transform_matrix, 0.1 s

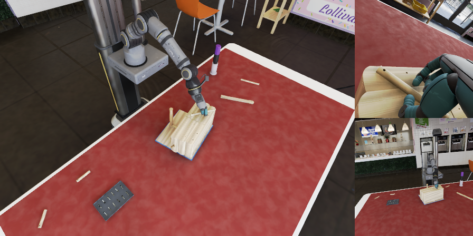R 654 -62 144, 11 18 -98, 85 -53 0, 10, tips 14 23 90, 15 54 91, 5 37 53. Base. Camera 996 -647 946, -41 46 -79, 74 67 1
matrix: 0.522 0.846 0.109 0.654 0.827 -0.534 0.179 -0.062 0.210 -0.003 -0.978 0.144; gripper: 0.010; thumb: 0.014 0.023 0.090; index: 0.015 0.054 0.091; middle: 0.005 0.037 0.053
base: 0.000 0.000 0.000

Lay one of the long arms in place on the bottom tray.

matrix: 0.518 0.850 0.096 0.666 0.835 -0.526 0.161 -0.045 0.188 -0.003 -0.982 0.144; gripper: 0.009; thumb: 0.015 0.024 0.090; index: 0.014 0.054 0.091; middle: 0.005 0.036 0.059
